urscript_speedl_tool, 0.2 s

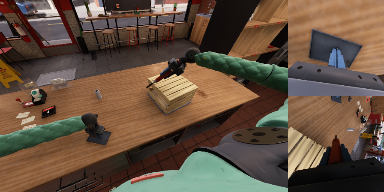R 138 423 599, -71 71 3, -70 -71 5, 30. L -324 745 311, 0 100 -1, 99 0 -11, 2. Base. Head -21 46. Camera 1522, 0 72 69, 100 0 0

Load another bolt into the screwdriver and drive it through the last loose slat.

speedl(in_tool([0.000, 0.000, 0.000, 0.00, 0.00, 0.00]), a=5) # right
rq_move(205) # right
speedl(in_tool([0.043, 0.031, -0.068, -0.07, 0.00, -0.32]), a=5) # left
rq_move(255) # left
set_base([0.000, 0.000, 0.00])
set_head([0.00, 0.00])
